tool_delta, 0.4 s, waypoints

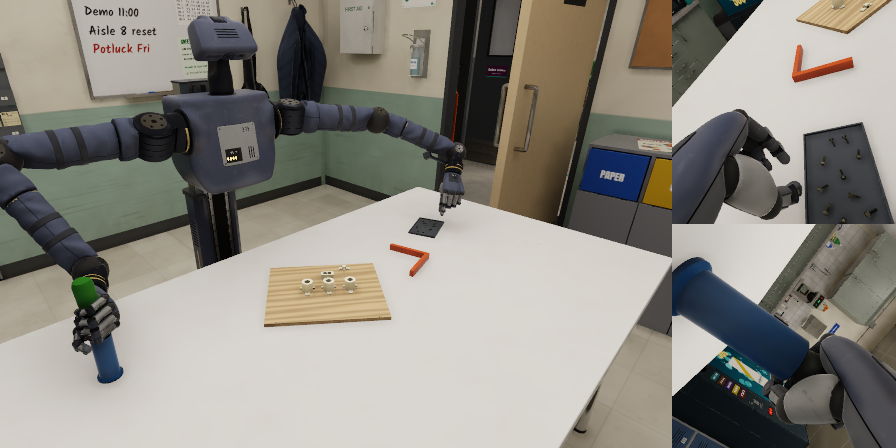R -477 498 583, -15 6 -99, 99 5 -15, 0, tips 35 59 106, 20 35 74, 5 36 76, -9 33 73, -22 32 72. L 376 550 1355, -17 98 -5, 10 7 99, 11, tips 15 -29 124, 15 -66 125, 7 -44 74, -10 -41 66, -21 -39 59. Camera 624, 0 41 91, 100 0 0

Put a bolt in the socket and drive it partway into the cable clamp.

R500502495499501500500t500503498i500510484m500509481r500510478l501510474 L500501501500500500500t500501500i500499500m500500500r500500499l500500500
